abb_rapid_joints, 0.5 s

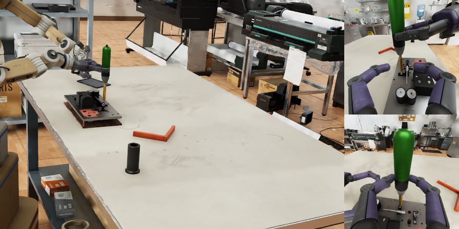R joints 39 21 -61 98 8 -35 131, 565 -28 960, 84 50 -22, 51 -86 0, 27, tips 0 -22 145, 0 22 146. L joints 51 31 -78 81 -1 10 145, 534 26 909, 50 -85 -18, -86 -51 0, 47, tips 0 32 130, 0 -31 131. Torso joints 488. Base. Camera 753 -1971 1457, 5 94 -33, 100 -2 8
T_ROB_R: MoveAbsJ [39.0,21.3,-60.6,98.2,8.0,-35.5,131.3], vmax, fine, tool0;
T_ROB_R: g_MoveTo 26.8;
T_ROB_R: Set_thumb [0.0,-21.5,145.3];
T_ROB_R: Set_index [0.0,21.9,145.8];
T_ROB_L: MoveAbsJ [51.2,31.1,-77.5,80.6,-1.4,10.2,145.2], vmax, fine, tool0;
T_ROB_L: g_MoveTo 46.9;
T_ROB_L: Set_thumb [0.0,32.3,130.2];
T_ROB_L: Set_index [0.0,-31.2,130.6];
Set_torso [487.6];
Set_base [0.0,0.0,0.0];

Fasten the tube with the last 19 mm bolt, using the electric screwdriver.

T_ROB_R: MoveAbsJ [39.0,21.1,-60.5,97.7,7.9,-35.2,131.3], vmax, fine, tool0;
T_ROB_R: g_MoveTo 12.3;
T_ROB_R: Set_thumb [0.0,6.7,132.0];
T_ROB_R: Set_index [0.0,-18.1,124.3];
T_ROB_L: MoveAbsJ [51.2,31.0,-77.5,80.5,-1.4,10.2,145.2], vmax, fine, tool0;
T_ROB_L: Set_thumb [0.0,32.3,130.1];
T_ROB_L: Set_index [0.0,-31.2,131.1];
Set_base [-0.1,0.2,0.0];
